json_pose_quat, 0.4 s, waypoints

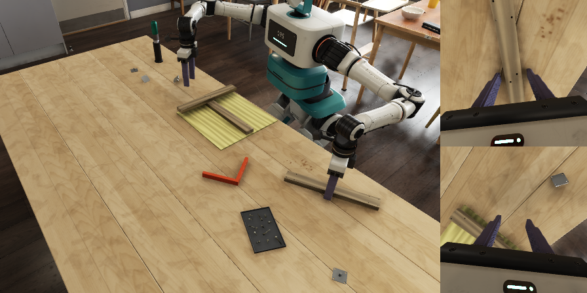R 505 -180 84, 1 0 -100, -67 -74 -1, 62. L 303 594 14, 0 0 -100, -77 -64 0, 66. Base. Camera 950 1107 839, -32 -69 -65, -90 43 -1
{"right": {"position": [0.505, -0.180, 0.084], "rotation": [0.002, -0.934, 0.358, -0.004], "gripper": 0.062}, "left": {"position": [0.303, 0.594, 0.014], "rotation": [0.000, -0.905, 0.426, -0.002], "gripper": 0.066}, "base": [0.000, 0.000, 0.000]}

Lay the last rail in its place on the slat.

{"left": {"gripper": 0.026}}
